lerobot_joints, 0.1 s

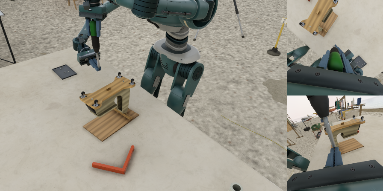R joints 38 48 -63 94 -44 47 -92, 423 -65 172, 1 96 -26, 100 -1 0, 2. L joints 103 3 -87 86 -84 98 -63, 427 -54 359, 11 8 -99, 56 -83 -1, 34. Torso joints 451. Base. Camera 899 927 800, -49 -64 -60, -79 61 0
{"right_j1.pos": 38.2, "right_j2.pos": 48.0, "right_j3.pos": -63.2, "right_j4.pos": 94.5, "right_j5.pos": -43.8, "right_j6.pos": 46.7, "right_j7.pos": -91.8, "right_grip.pos": 2, "left_j1.pos": 103.1, "left_j2.pos": 2.7, "left_j3.pos": -87.1, "left_j4.pos": 85.8, "left_j5.pos": -84.0, "left_j6.pos": 98.4, "left_j7.pos": -62.6, "left_grip.pos": 31, "t1.pos": 451.3, "forward.pos": 0.0, "left.pos": 0.0, "turn_left.pos": 0.0}

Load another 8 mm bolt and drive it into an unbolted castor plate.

{"right_j1.pos": 38.4, "right_j2.pos": 48.2, "right_j3.pos": -63.0, "right_j4.pos": 94.8, "right_j5.pos": -43.6, "right_j6.pos": 46.8, "right_j7.pos": -91.4, "right_grip.pos": 0, "left_j1.pos": 103.2, "left_j2.pos": 2.7, "left_j3.pos": -87.0, "left_j4.pos": 85.8, "left_j5.pos": -83.9, "left_j6.pos": 98.5, "left_j7.pos": -62.6, "left_grip.pos": 0, "t1.pos": 451.4, "forward.pos": 0.0, "left.pos": 0.2, "turn_left.pos": 0.0}
